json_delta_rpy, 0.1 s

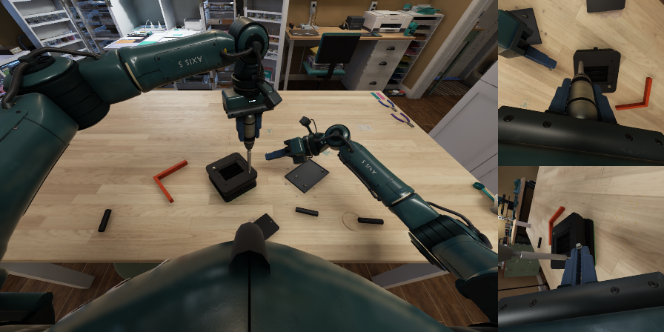R 524 -69 863, 16 84 -51, 55 -51 -66, 3. L 485 1 986, 0 -1 -100, -34 94 -1, 33. Base. Head 0 48. Camera 108 0 1279, 67 0 -74, 0 -100 0

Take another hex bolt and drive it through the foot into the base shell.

{"right": {"position": {"x": 1.2, "y": 6.5, "z": 3.7}, "rotation": {"roll": 2.2, "pitch": -7.3, "yaw": 2.9}, "grip": 0.05}, "left": {"grip": 0.00}}
